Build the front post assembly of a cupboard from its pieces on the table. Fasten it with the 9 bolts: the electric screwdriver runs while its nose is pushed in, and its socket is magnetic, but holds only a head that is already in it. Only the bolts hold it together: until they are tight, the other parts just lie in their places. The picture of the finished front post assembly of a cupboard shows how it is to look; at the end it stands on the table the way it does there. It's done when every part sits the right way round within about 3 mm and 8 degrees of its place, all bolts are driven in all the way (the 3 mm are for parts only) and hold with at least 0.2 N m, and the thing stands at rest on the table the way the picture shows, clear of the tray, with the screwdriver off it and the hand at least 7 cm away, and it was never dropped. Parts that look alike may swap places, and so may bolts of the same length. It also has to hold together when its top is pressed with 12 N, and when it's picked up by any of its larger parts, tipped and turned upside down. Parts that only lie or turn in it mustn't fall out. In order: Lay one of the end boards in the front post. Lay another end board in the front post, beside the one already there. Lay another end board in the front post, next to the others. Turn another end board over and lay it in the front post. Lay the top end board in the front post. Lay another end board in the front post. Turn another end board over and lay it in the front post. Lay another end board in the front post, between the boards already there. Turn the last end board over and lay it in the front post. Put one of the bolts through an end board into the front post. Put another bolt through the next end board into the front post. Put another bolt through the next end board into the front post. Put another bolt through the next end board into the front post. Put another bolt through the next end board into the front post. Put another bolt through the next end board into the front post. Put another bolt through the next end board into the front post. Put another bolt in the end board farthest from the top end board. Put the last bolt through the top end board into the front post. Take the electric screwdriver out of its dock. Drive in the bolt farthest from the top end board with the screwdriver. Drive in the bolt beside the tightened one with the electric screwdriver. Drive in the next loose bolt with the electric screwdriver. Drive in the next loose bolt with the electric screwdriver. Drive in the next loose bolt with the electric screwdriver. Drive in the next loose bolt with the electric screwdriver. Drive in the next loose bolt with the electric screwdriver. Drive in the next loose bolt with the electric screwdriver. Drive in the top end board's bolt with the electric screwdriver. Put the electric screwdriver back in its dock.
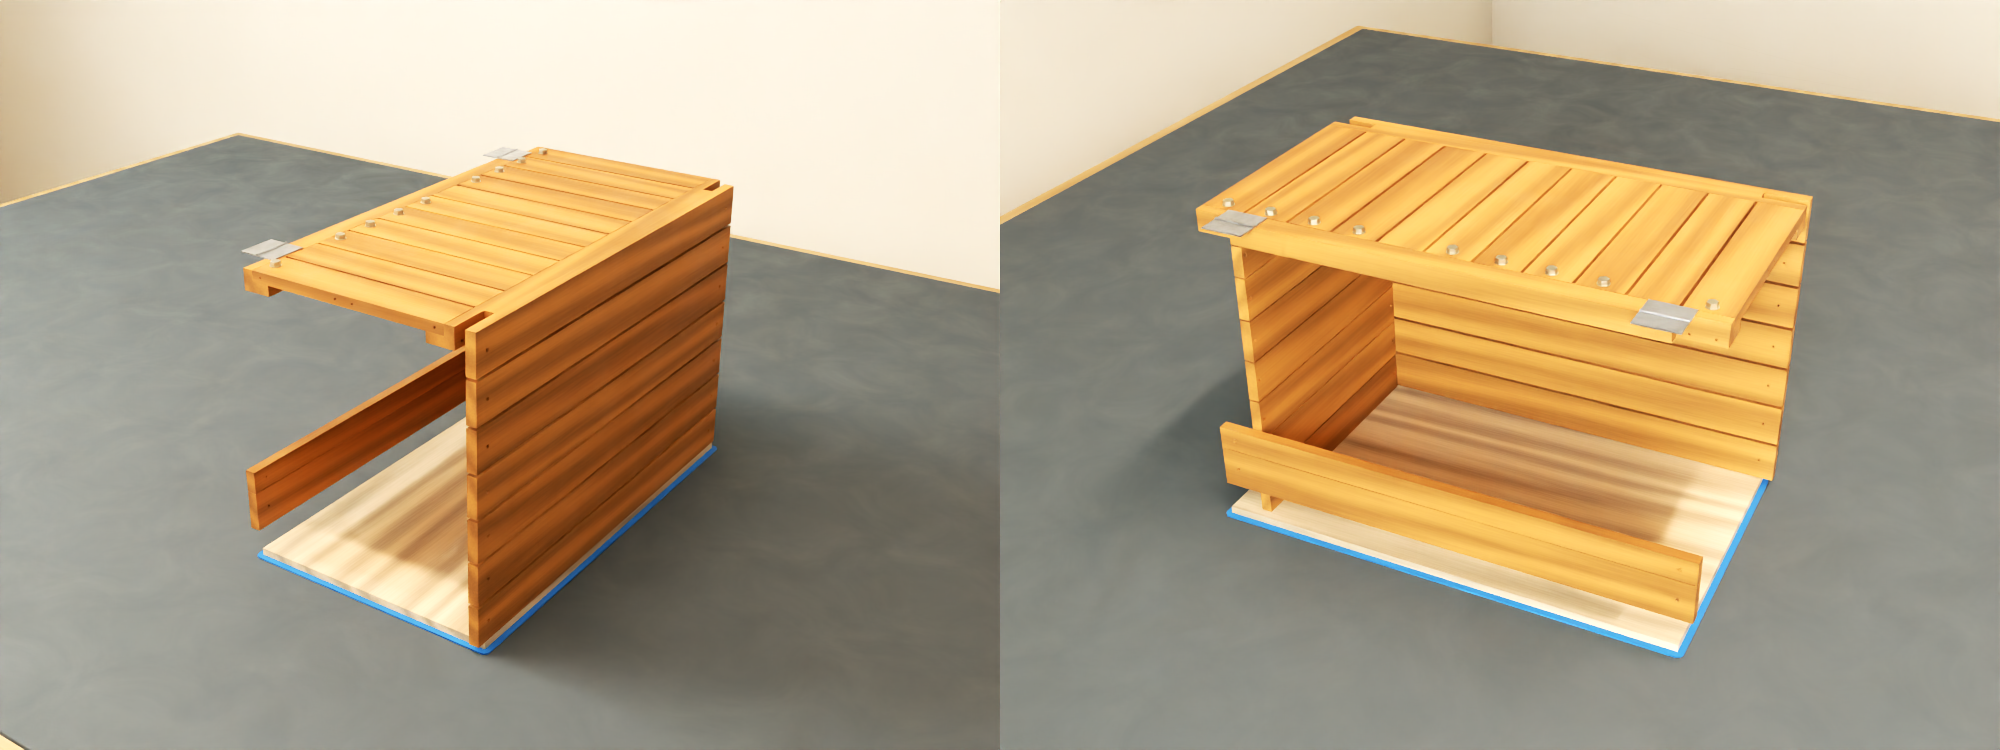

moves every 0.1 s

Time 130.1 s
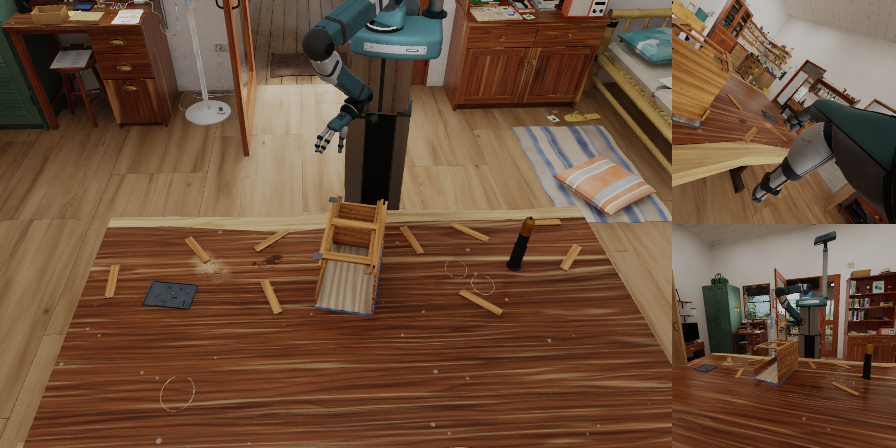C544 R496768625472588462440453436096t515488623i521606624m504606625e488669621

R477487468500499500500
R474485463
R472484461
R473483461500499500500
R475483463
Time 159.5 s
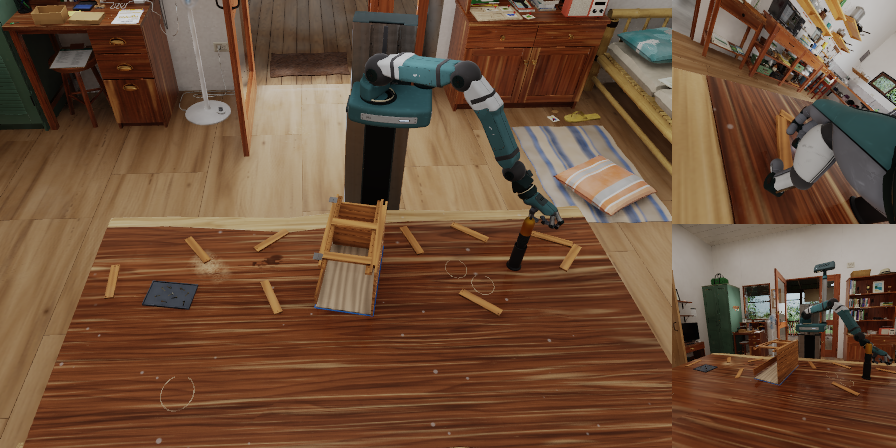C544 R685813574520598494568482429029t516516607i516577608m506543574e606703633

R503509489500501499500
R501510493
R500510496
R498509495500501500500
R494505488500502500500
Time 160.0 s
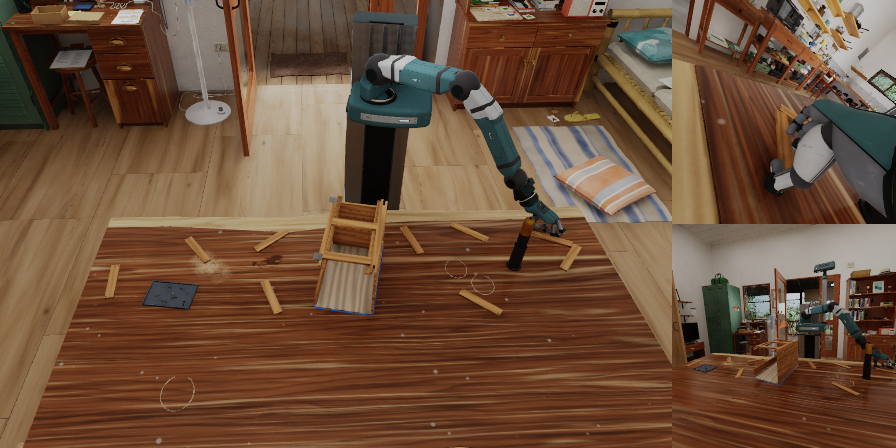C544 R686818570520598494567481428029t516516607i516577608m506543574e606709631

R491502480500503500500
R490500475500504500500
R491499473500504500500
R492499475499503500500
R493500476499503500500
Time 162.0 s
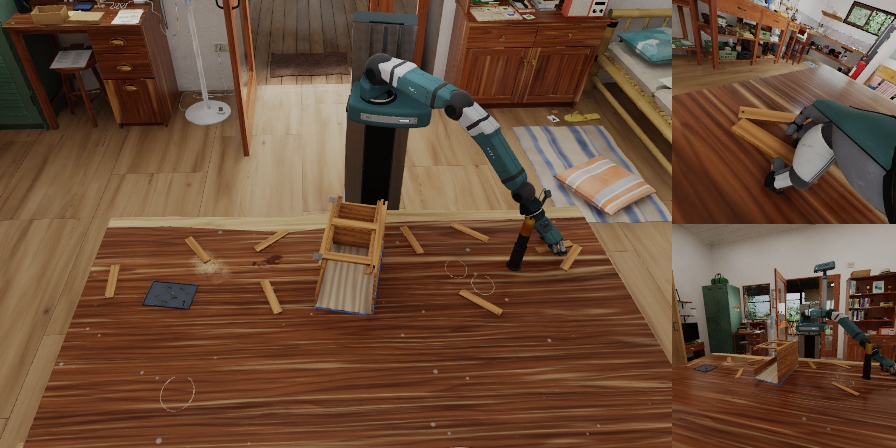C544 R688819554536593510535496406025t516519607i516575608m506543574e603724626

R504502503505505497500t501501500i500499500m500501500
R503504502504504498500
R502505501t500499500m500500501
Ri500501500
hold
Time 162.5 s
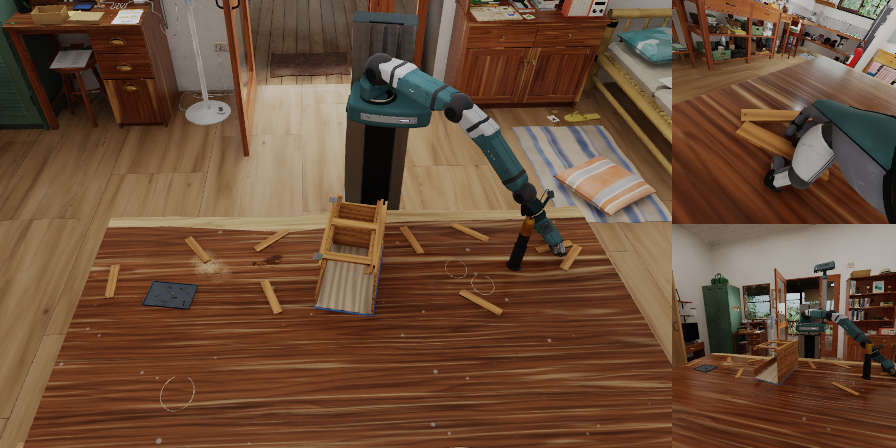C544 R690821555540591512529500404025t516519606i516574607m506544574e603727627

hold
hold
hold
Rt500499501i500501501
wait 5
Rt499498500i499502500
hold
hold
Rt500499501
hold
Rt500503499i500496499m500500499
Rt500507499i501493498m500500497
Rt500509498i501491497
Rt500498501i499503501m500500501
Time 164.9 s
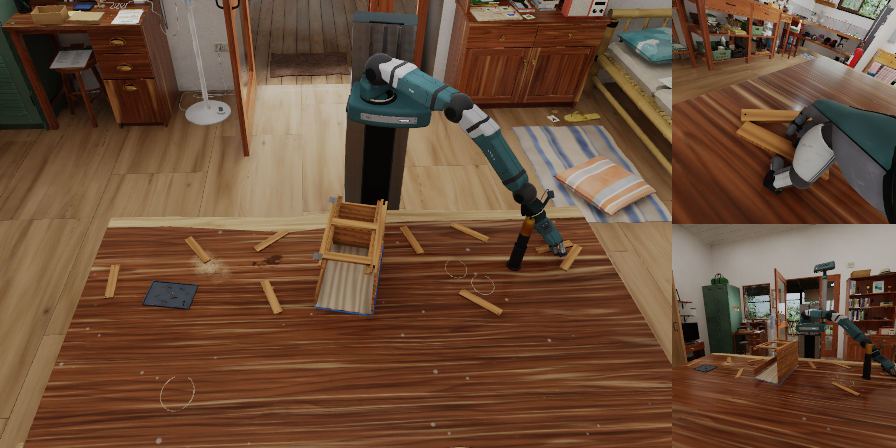C544 R690821555540591512529500404026t517518606i516574607m506544574e603727627

hold
hold
hold
Rt501499500
Rt501500500
hold
Ri500500501
Rt500501500
Rt499501500
R499501501t498501500
hold
Rt500501500
hold
hold
Rt499500500
Ri499500500
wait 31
Rt500499499
hold
Rt500499500
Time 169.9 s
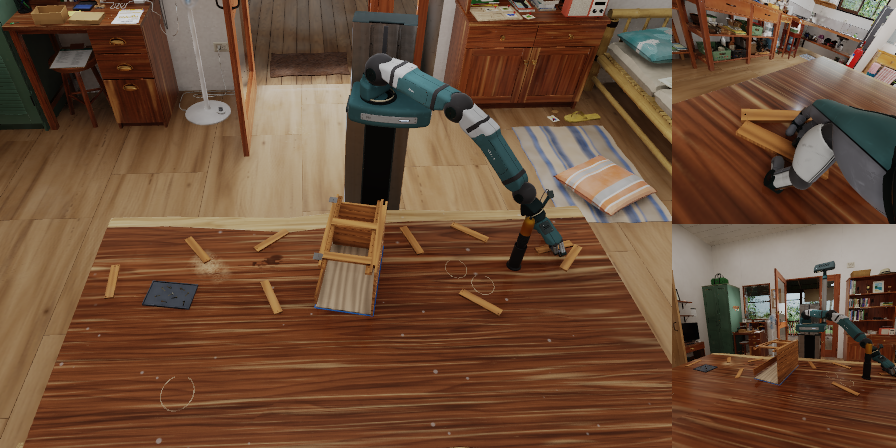C544 R689821555540591512529500404025t517519606i516574608m506544574e603726627

Rt500500501
hold
hold
hold
hold
hold
hold
hold
Rt499501500
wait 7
Rt499500499
hold
hold
Rt500500501
Rt501500501
hold
hold
hold
hold
hold
hold
Rt500499500
hold
hold
hold
hold
R501500500
R501498500
R500495500
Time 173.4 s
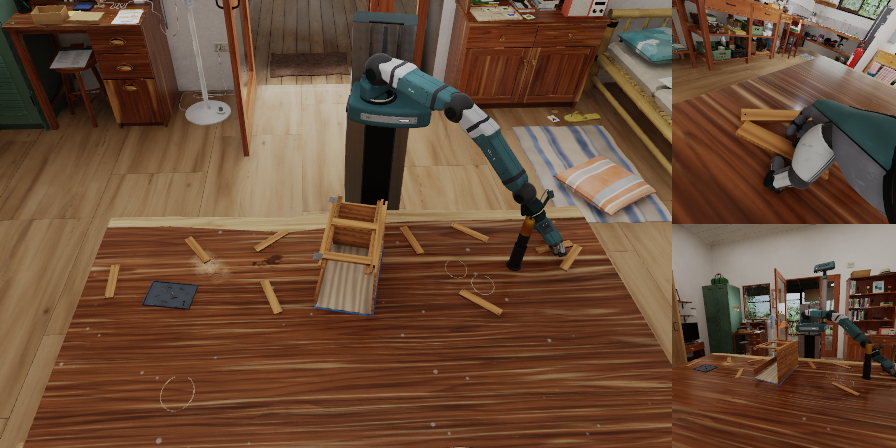C544 R689821555540591512529500404025t517519606i516574608m506544574e603726627

R500491501
R499487502
R500482504t500501500
R499477512500499500500
R498474523500498500500
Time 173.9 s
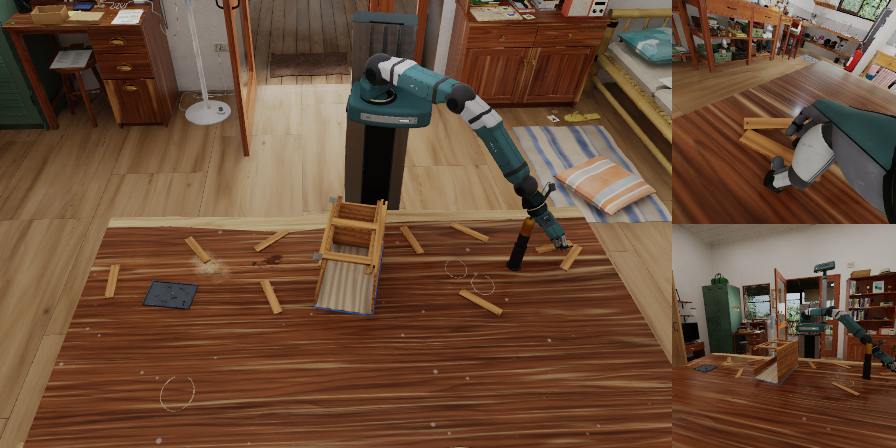C544 R689813558540591513530500405024t517520606i516574608m506544574e604716627

R497473533500497499500
R495473539501497499500
R493472543501496500500
R492470544501496500500
R492471544501496500500
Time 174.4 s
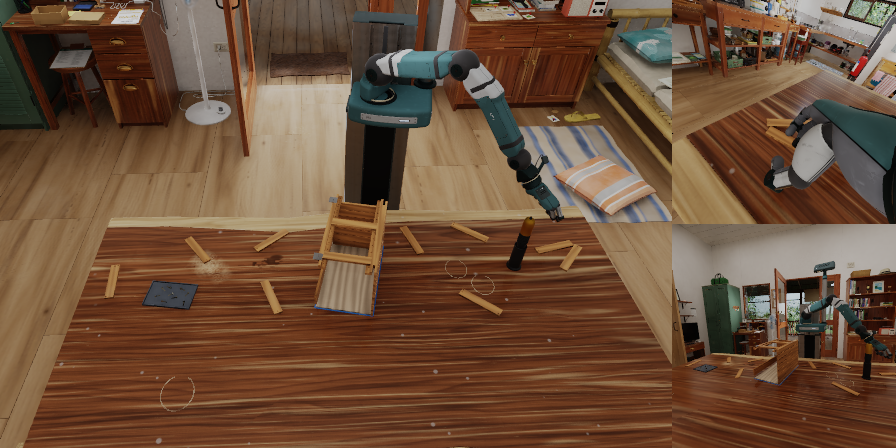C544 R686798578541590515535499406024t517520606i516574608m506544574e603690636

R490472544501496500500
R489474543501496500500
R489474541501496500500
R489472541501496500500
R488471541501496500500
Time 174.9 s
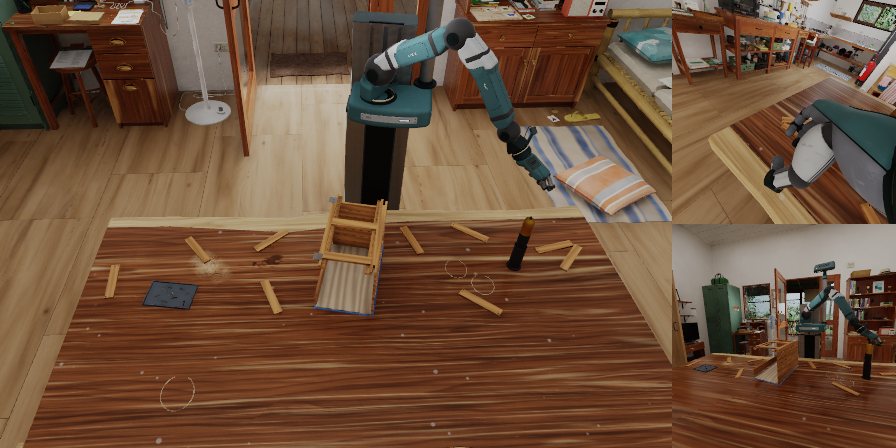C544 R680783600541589518542500409024t517520606i516574608m506544574e597670647

R487471541501496500500
R485472540501496500500
R483471539500496500500
R482470538500496500500
R484473533501496500500
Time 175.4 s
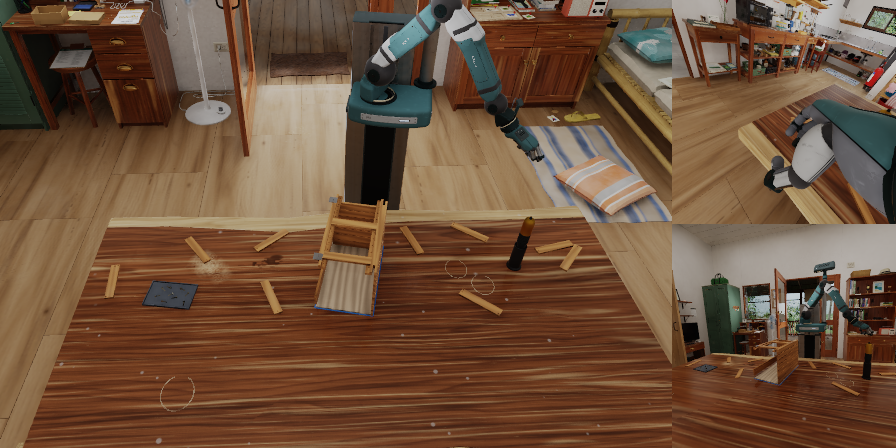C544 R672767620541589521548499412024t517520606i516574608m506544574e586654660

R488478527501497500500
R492484521501498500500
R494489515
R497494509500499500500
hold
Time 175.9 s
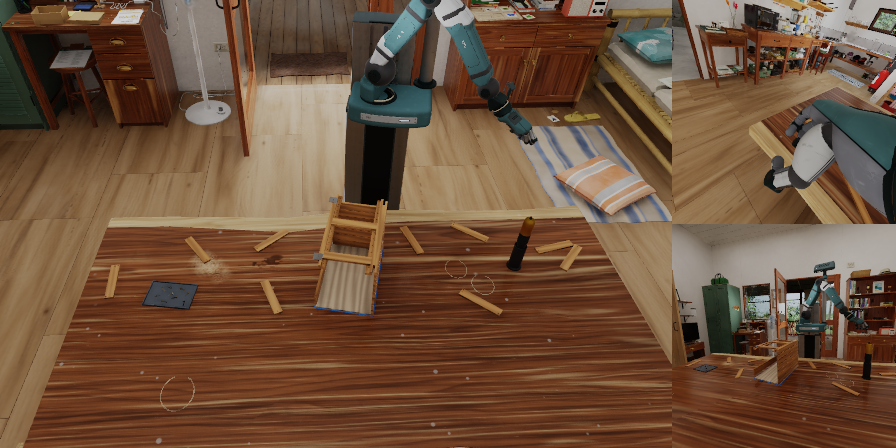C544 R667760630540588523551500414024t517520606i516574608m506544574e578648667

hold
hold
hold
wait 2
R500500499 B500500498
R498500497500501500500 B500500492
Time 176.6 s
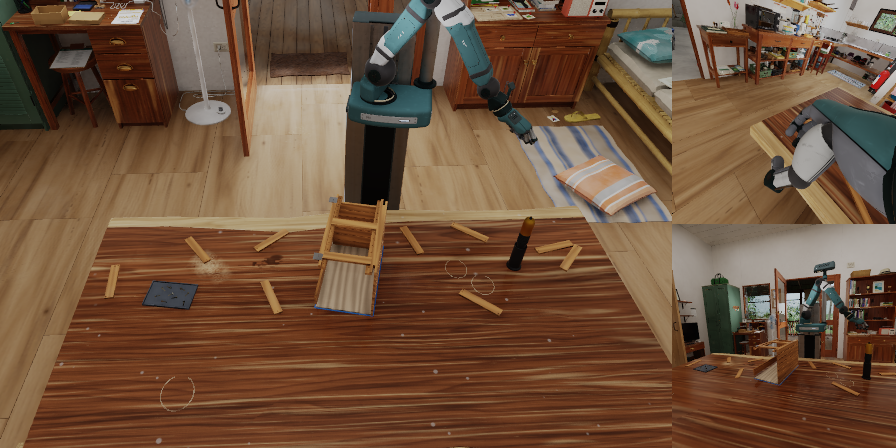C544 R667760630540589524551500414024t517520606i516574608m506544574e578648667

R495500493500502500500 B500500484
R493500489500503500500 B500500477
R492500487500503500500 B500500470
R491500486500503500500 B500500462
R490499486500503500500 B500500456
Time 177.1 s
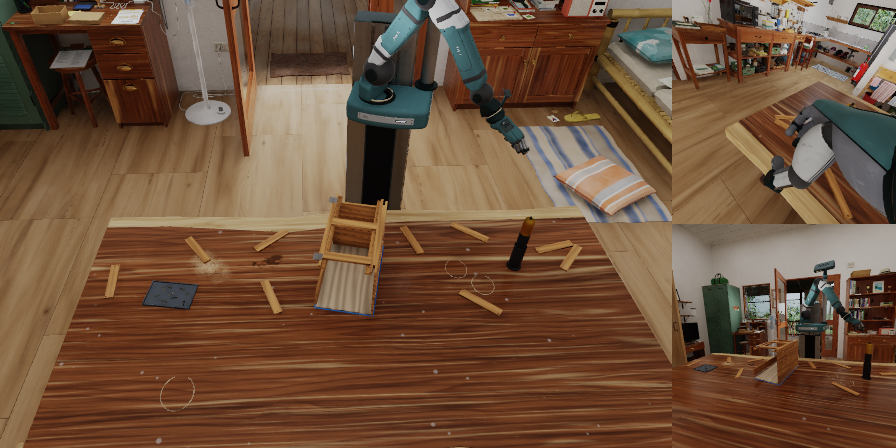C544 R656760613543588518538500408024t517520606i516574608m506544574e573648663

R489499487500503500500 B500500450
R490500489500503500500 B500500444
R490500490500503500500 B500500439
R489500490500503500500 B500500434
R489500491500503500500 B500500429
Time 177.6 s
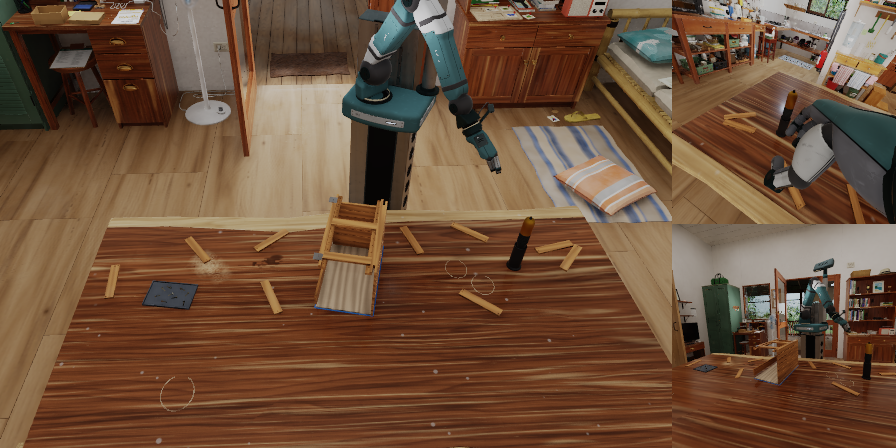C544 R629759587546588505512500401024t517520606i516574608m506544574e562647656

R490500493500502500500 B500500425
R491500495500502500500 B500500422
R492500496 B500500420
R493500497500501500500 B500500417
R494500497500501500500 B500500416
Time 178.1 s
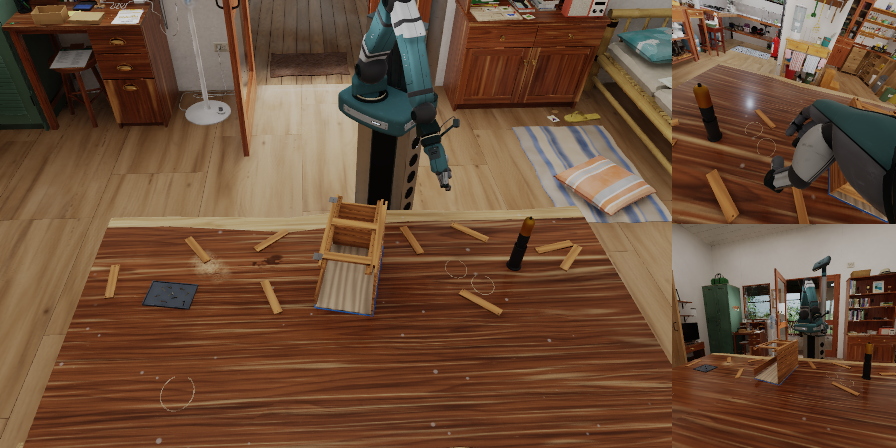C544 R587760565545589490480500402024t517520606i516574608m506544574e547647653

R495500498500501500500 B500500415
R496500499 B500500415
B500500415
B500500416
R501499501 B500500418
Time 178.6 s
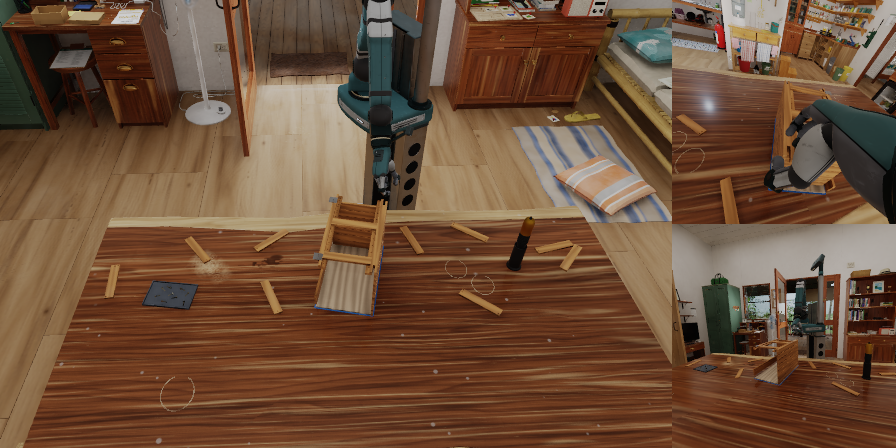C544 R541760558540589476449500414024t517520606i516574608m506544574e531647654

R503499501 B500500421
R504500500500499500500 B500500424
R506500499 B500500428
R507500499500498500500 B500500432
R509500498500498500500 B500500437
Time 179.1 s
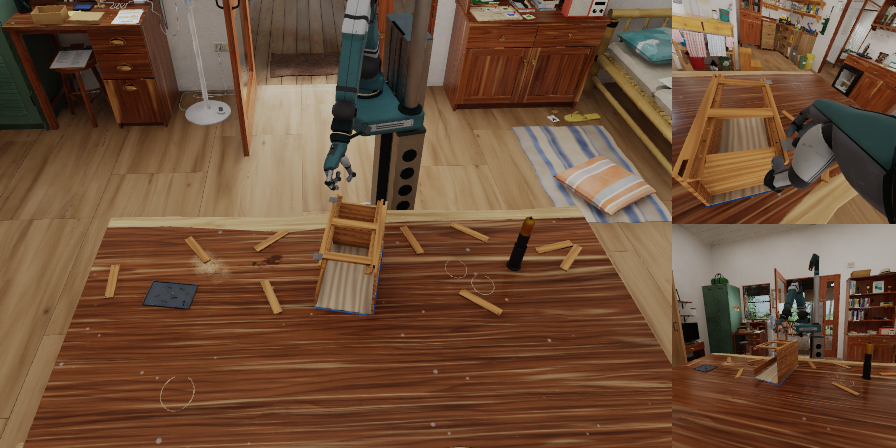C544 R505760564532589467429500430024t517520606i516574608m506544574e520647659

R510500498500498500500 B500500442
R511500497500498500500 B500500448
R512499496500497500500 B500500455
R513499495500497500500 B500500461
R514500495500497500500 B500500468
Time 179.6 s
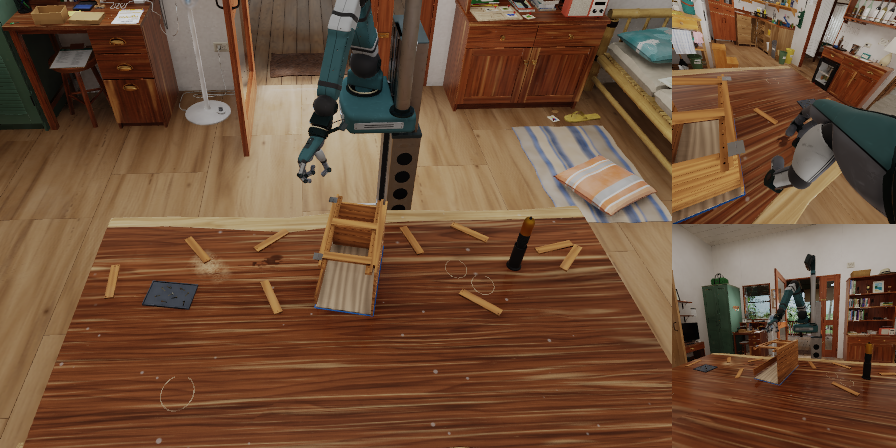C544 R486759571527589463420500441024t517520606i516574608m506544574e514647663

R514500495500497500500 B500500475
R515500494500497500500 B500500482
R515500493500497500500 B500500489
R515500493500497500500 B501500497
R517499493500496500500 B506500508
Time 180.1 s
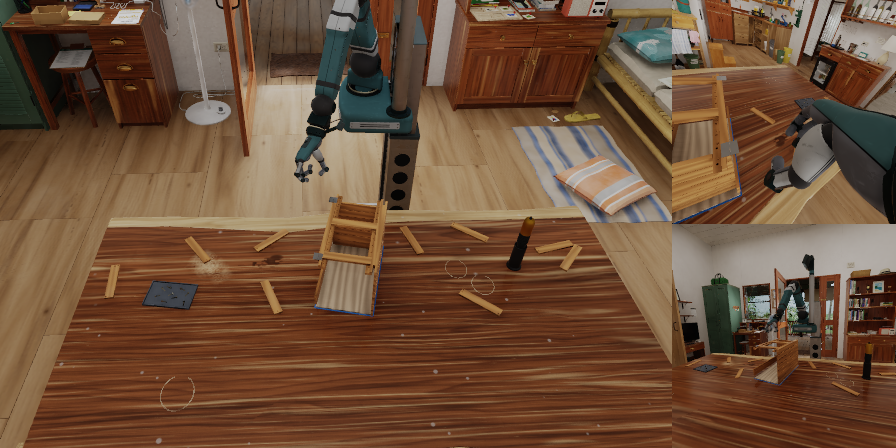C544 R485760571527589463419500441024t517520606i516574608m506544574e514648663

R520499492499496500500 B515500520
R523500491499495500500 B526501533
R524501492500495500500 B535501544
R525501493500495500500 B542502553
R524500496500495500500 B549503562
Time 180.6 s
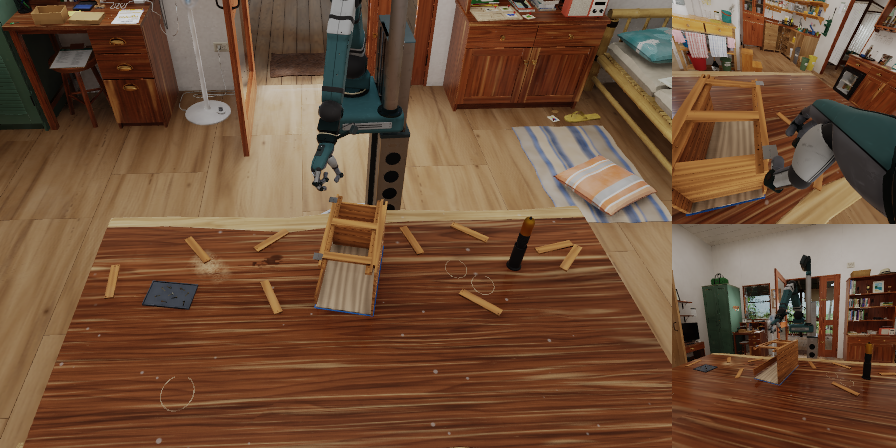C544 R500760561535588469434499425024t517520606i516574608m506544574e508648658

R522500498500495500500 B555503569
R518500499 B559504572
R514500500500497499500 B562504577
R512500501 B563505578
R507500501 B562505577
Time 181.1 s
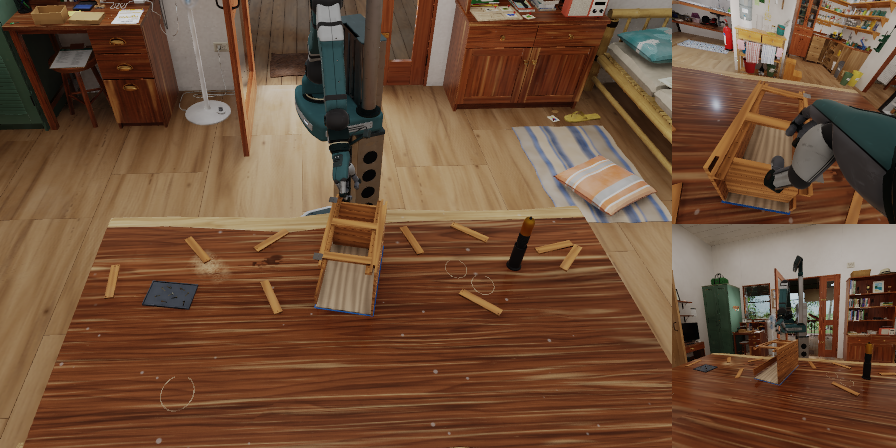C544 R517759552543588483463500407024t517520606i516574608m506544574e492648646

B560504573
R498500499 B556504568
R493500497500501500500 B551503563
R491500496500502500500 B544503554
R487500494500503500500 B536502544
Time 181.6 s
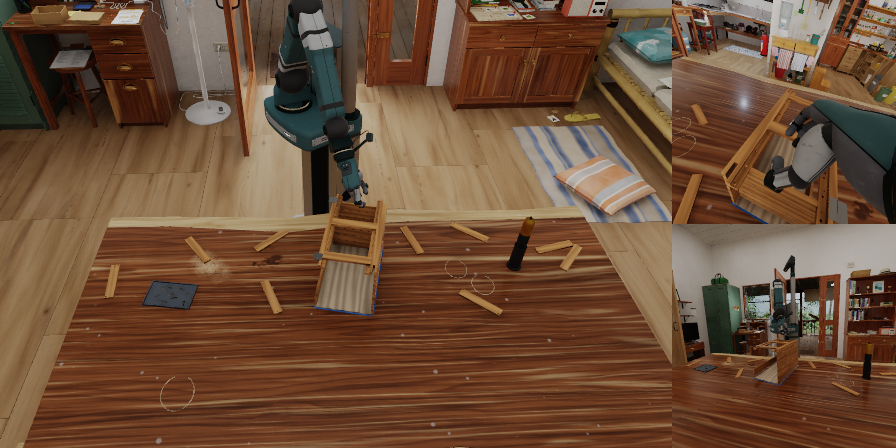C544 R525760546546588493486500401024t517520606i516574608m506544574e478648631

R484500493500504500500 B528501533
R480500491500505500500 B519501521
R477500490500505500500 B509501511
R478500491500505501500
R482499493500504501500
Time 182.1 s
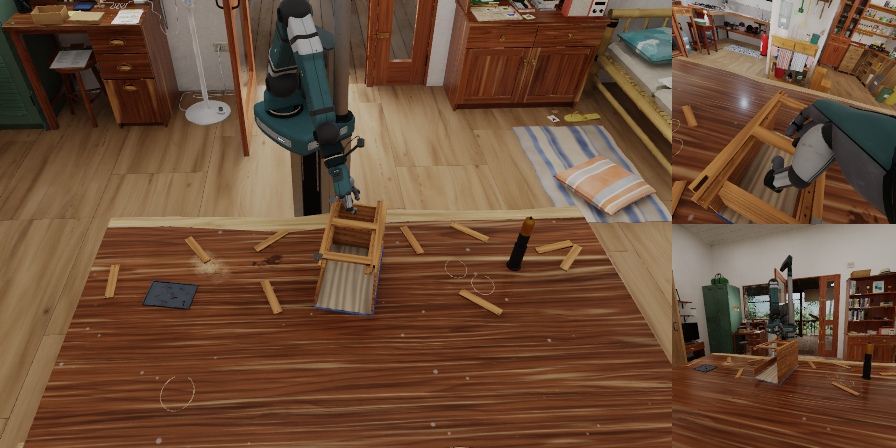C544 R517760540546588493485500401024t517520606i516574608m506544574e471648625

R487499495
R493500497500501500500
R497500499
R498500499
hold
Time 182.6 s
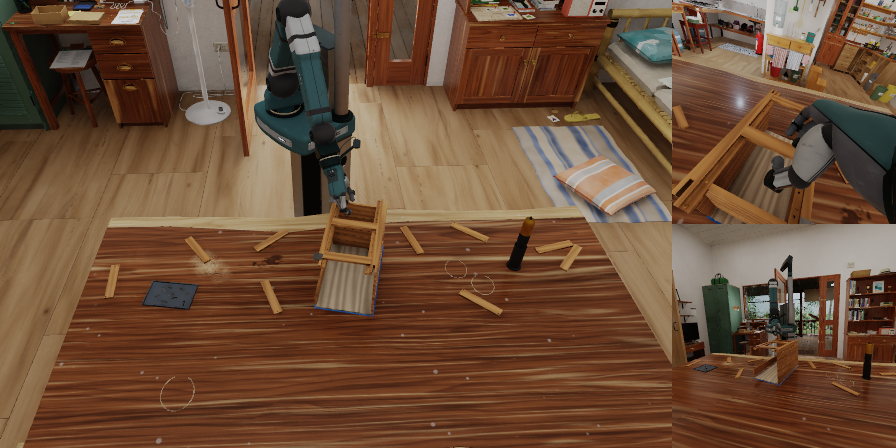C544 R513760538546589492483500402024t517520606i516574608m506544574e470648625

hold
R499500500
R500500500500500500500
hold
hold
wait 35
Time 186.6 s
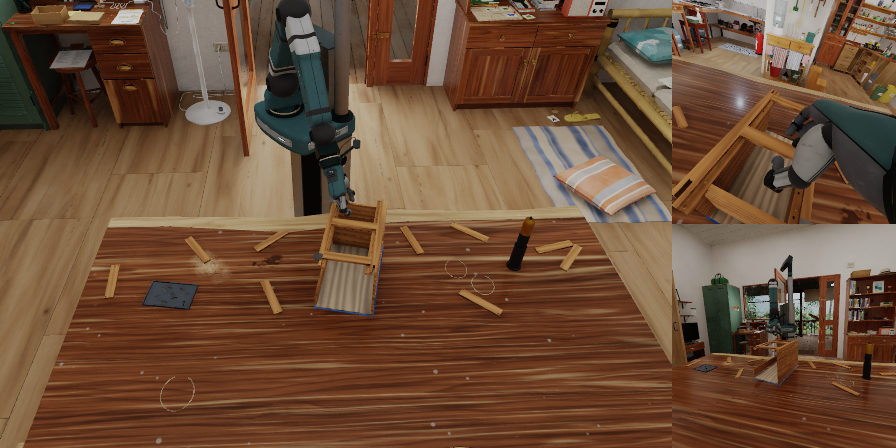C544 R513760538546589492483500402024t517520606i516574608m506544574e470648625

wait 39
Rt500499500i500503500
Rt499493503i499506503
hold
hold
hold
hold
hold
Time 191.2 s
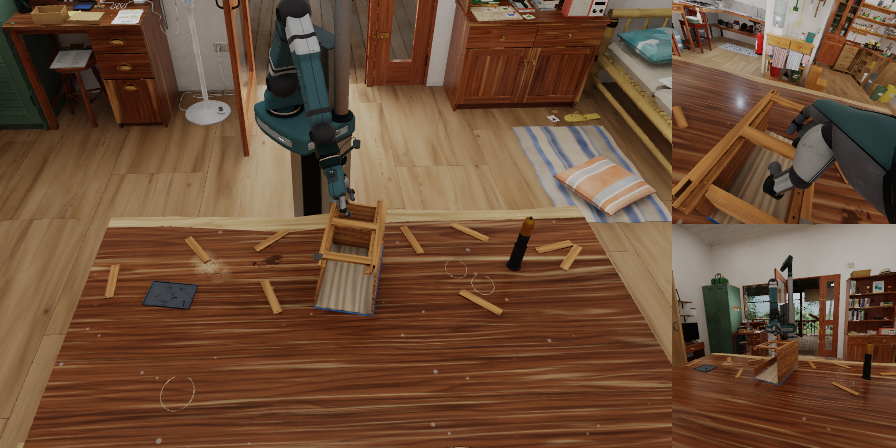C544 R513760538546589492483500402034t516513609i515580611m506544574e470648625

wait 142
R499500500500500501500t500503498i500498498
R495499498500498503500t500508499i501494499m500500499
R490498496501496507500t501516497i502486496m500500497
R484499494502494510500t502522494i504480492
R480499492503492512500t502520492i504481490m500500497
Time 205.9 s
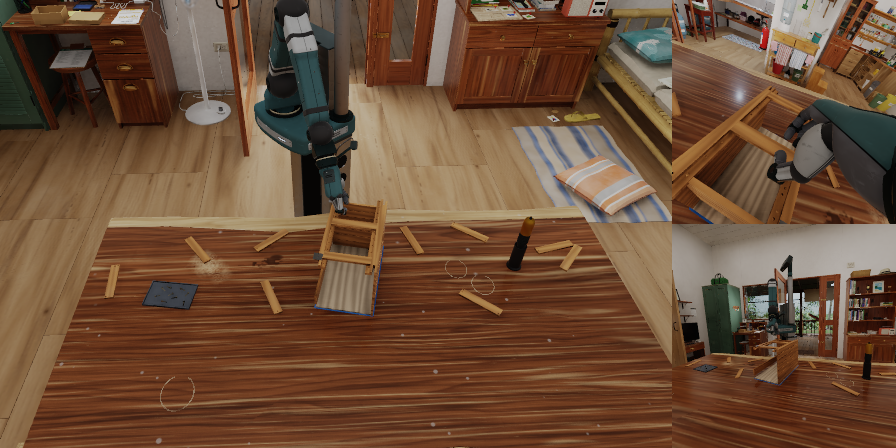C544 R508760537536593497489501401005t517533604i519562604m506544571e469648625

R478500489504491514500t499489501i498511502m500500502
R477499488504490514500m500500502
R476498488504489514500m500500502
R474497489505488513500m500500502
R473498490505488513500
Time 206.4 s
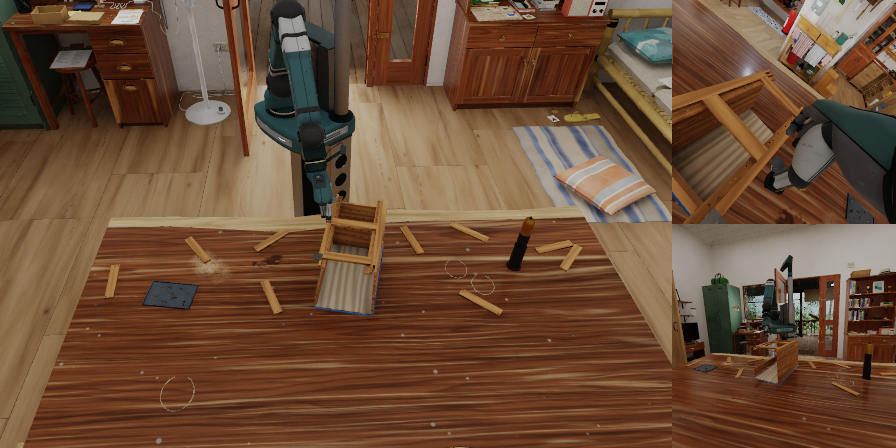C544 R494759531510599510508509401027t516518607i516576608m506543574e466649621

R473499491505488512500
R474501493506488511500
R475501494507487511500
R475500494507486510500
R474500493507486510500
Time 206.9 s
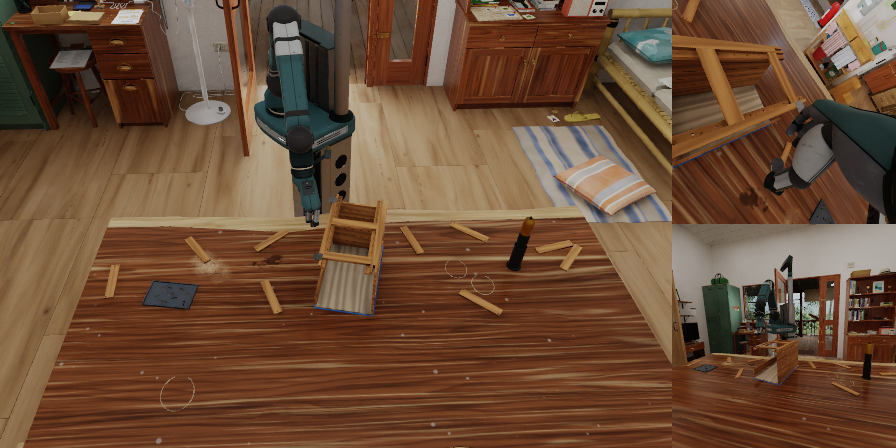C544 R480759529487597521529524407027t516518607i516576608m506544574e463652616

R473500494507486509500
R472500496507486508500
R472499497508485507500
R471499498508485507500
R471500499508485506500
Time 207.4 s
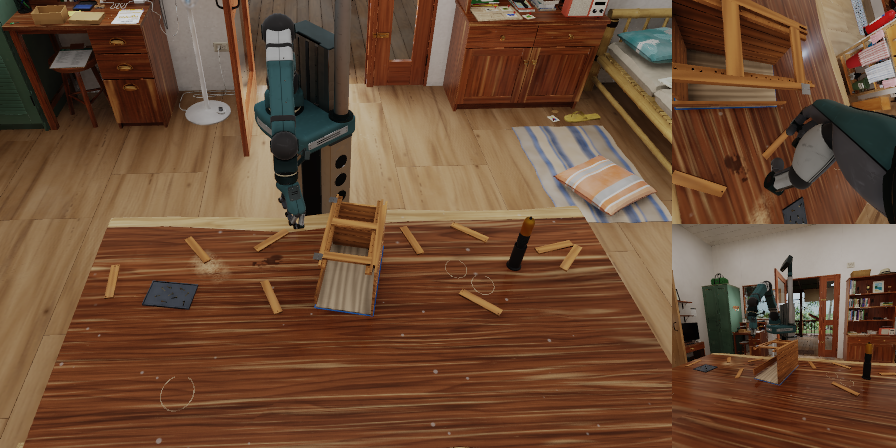C544 R465759527467590528547542423027t516518607i516576608m506544574e460656610

R471500500509485505500
R472500500509485504500
R473501500509485503500
R473501500508484503500
R473502501509484502500i500499500
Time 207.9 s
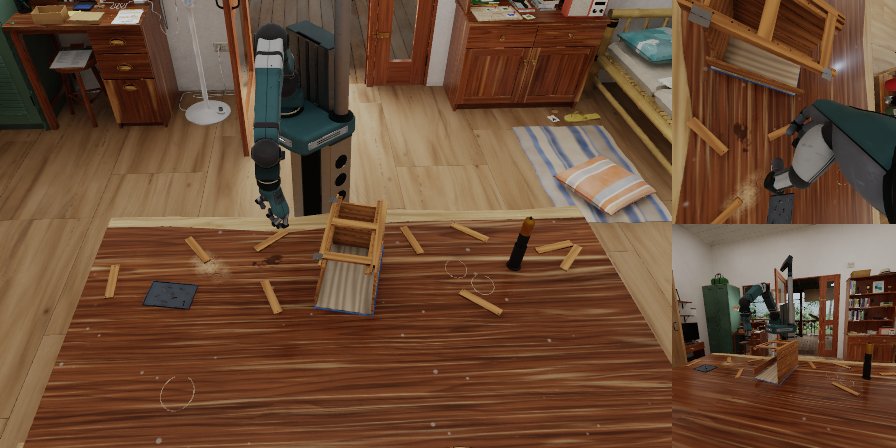C544 R450759528452582530563556447027t516518607i516576608m506544574e455660605

R472501502509484501500
R472501503509484500500t500501500
R471501505509485499500
R472501505509485498500i500499500
R473501506509485498500
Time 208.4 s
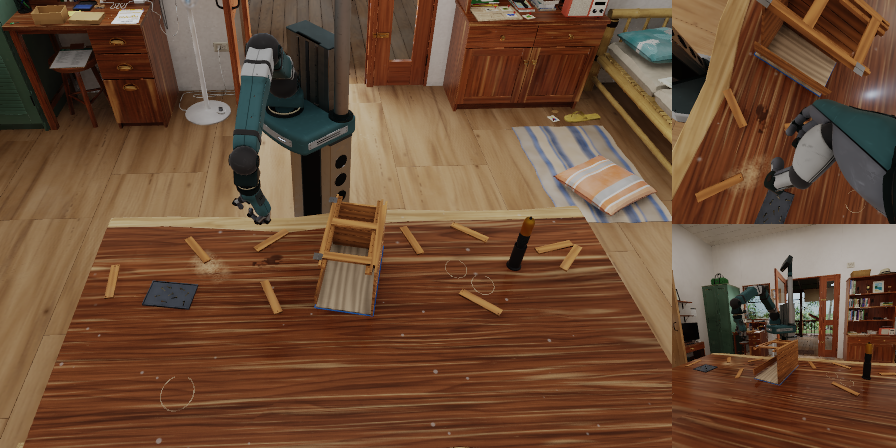C544 R434760530444578528575562478026t516519607i516575608m506544574e449665600

R473503507509485497500
R473507508509484496500t501501500
R473511508509485495500
R474516508509485494500
R474521508508486493500i500499500
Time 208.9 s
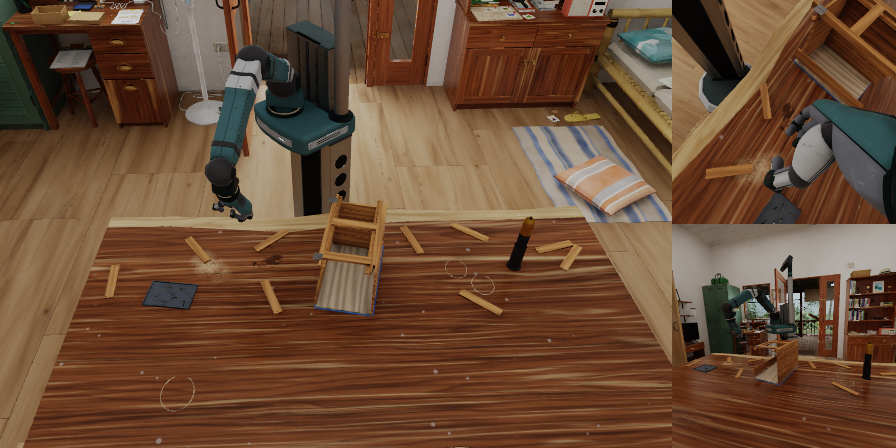C544 R419765535444579525583555510025t517520607i516574608m506544574e442672595

R474527508507486492500
R474532509507486492500
R474537510507486491500
R474539511507487490500
R473540511507487489500
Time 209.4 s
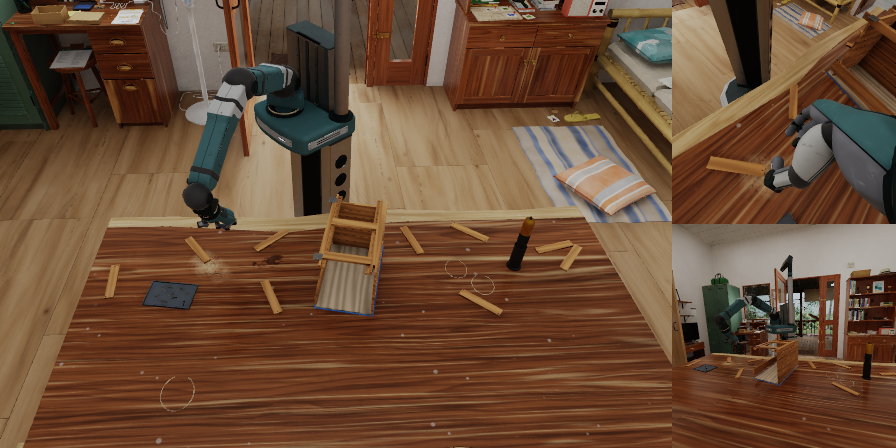C544 R405784541453585522585537538024t517520607i516574608m506544574e432686589

R474539510506488488500
R475538510505488488500
R475538512504488487500
R476538514503489487500
R478536515503491487500
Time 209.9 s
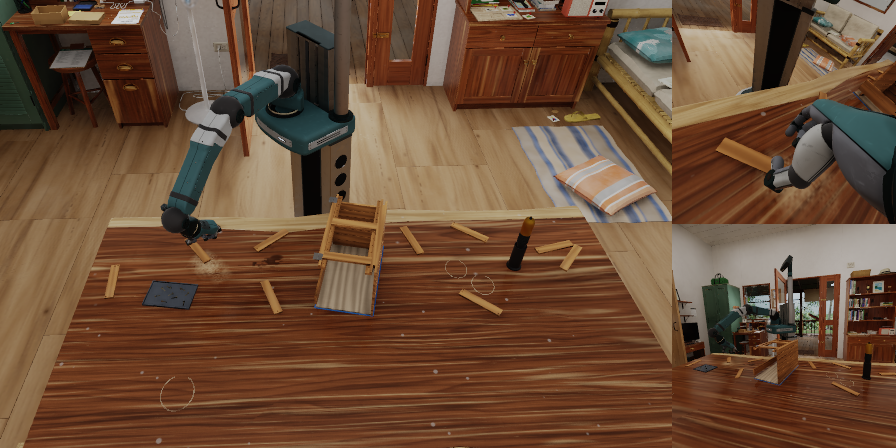C544 R391805548471593521580512558024t517520607i516574608m506544574e420708587

R481531513502492488500
R485526509502494490500
R491520505501496494500
R496515503500498497500
R498511501500499499500
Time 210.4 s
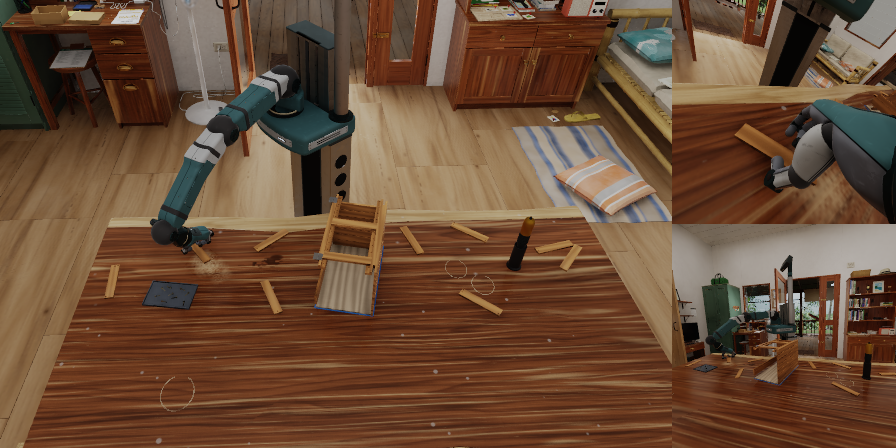C544 R385817552482596521576500565024t517520607i516574608m506544574e414725588

R499510501
R500510500500500500500
R500509500
hold
hold
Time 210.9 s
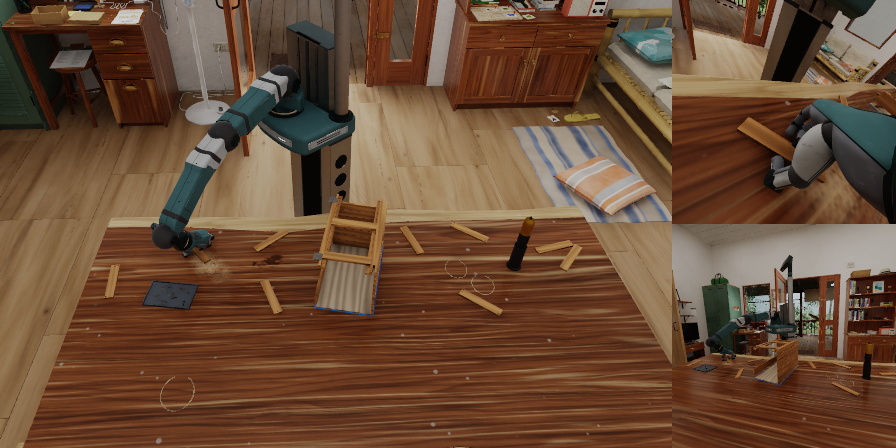C544 R385821552482596521576500565024t517520607i516574608m506544574e414731589

R500501500
hold
Ri500501500
hold
Rt499500500
hold
hold
hold
hold
Rt499499500
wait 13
Ri500499500
Rt501511500i501488500
R500502500
Ri500495500
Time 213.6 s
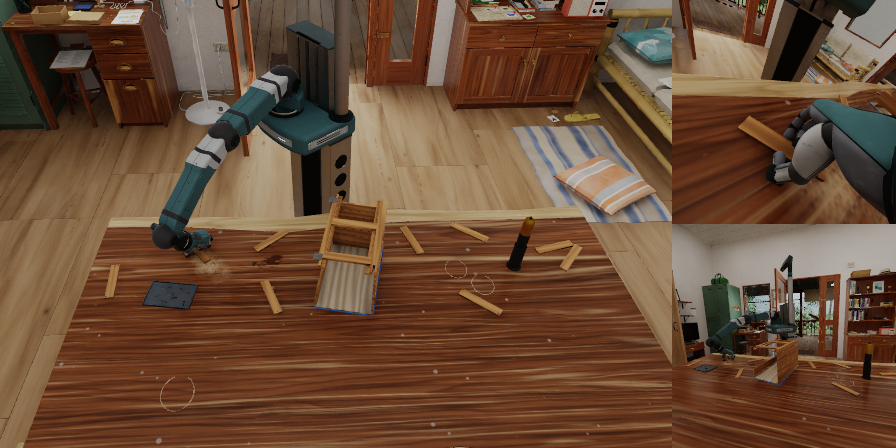C544 R385821552482596521576500565012t517527606i517565608m506544574e414731589

Rt500502501
Rt499497499i500498498m500500499
Rt499498499i501495498m500500497
Rt499500499i501494498
Rm500500497
